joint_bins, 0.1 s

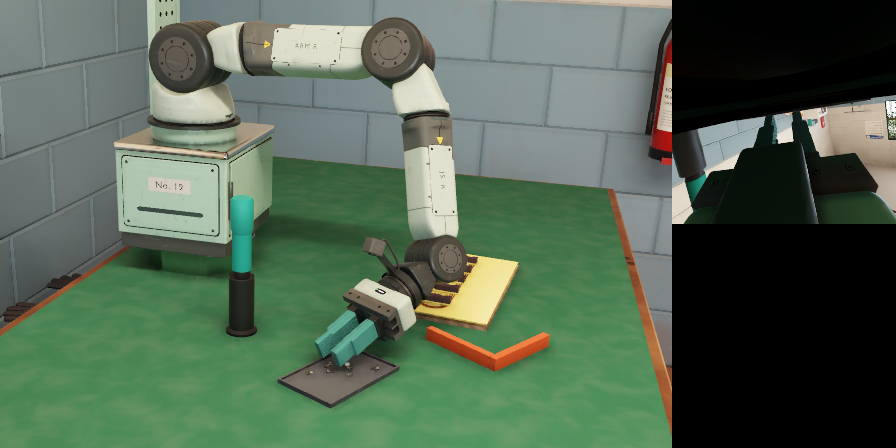R joints 5 80 -19 87 -50 58 -24, 342 -356 29, -52 -76 -40, 82 -57 0, 24. Camera 577 -1385 552, -21 93 -31, 97 24 4

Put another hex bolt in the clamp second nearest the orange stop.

128 128 128 128 128 128 128 47
